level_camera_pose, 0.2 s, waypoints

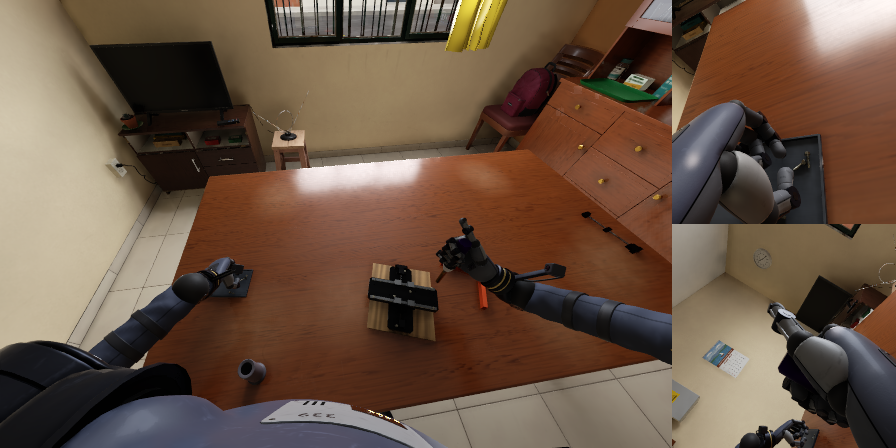R 236 424 274, -95 -27 -18, -15 -12 98, 0, tips 68 95 78, 21 33 76, 6 29 64, -11 26 58, -27 35 69. L -318 674 333, 19 98 9, 36 1 -93, 3, tips 17 -34 106, 18 -60 108, 6 -44 74, -10 -40 66, -22 -39 60. Base. Head 9 50. Camera 694, 0 77 64, 100 0 0
R559606319405473482485488598000t500500500i500500500m500500500r500500500l500500500 L420668333519598509536501407003t500500500i500500500m500500500r500500500l500500500 B500500500 E500500

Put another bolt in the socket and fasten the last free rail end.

Rt496500501i500500494m500503495r500502496l500501497 L422672334518598509546500411003i500501500
